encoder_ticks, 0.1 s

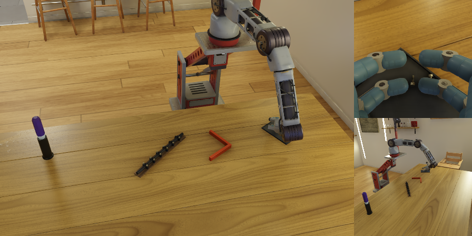R joints -7 85 61 22 90 -76, 673 153 29, -80 29 -53, 34 94 0, 12, tips 18 -14 130, 18 14 130, -18 14 131, -18 -14 131. Torso joints 531. Base. Camera 1802 -615 1125, -75 17 -64, 22 98 1
1969,3012,2744,2301,3068,1188,12,18,-14,130,18,14,130,-18,14,131,-18,-14,131,531,0,0,2048

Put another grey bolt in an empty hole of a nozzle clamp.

1970,3019,2737,2301,3068,1188,12,18,-14,130,18,14,130,-18,14,130,-18,-14,131,531,0,0,2048
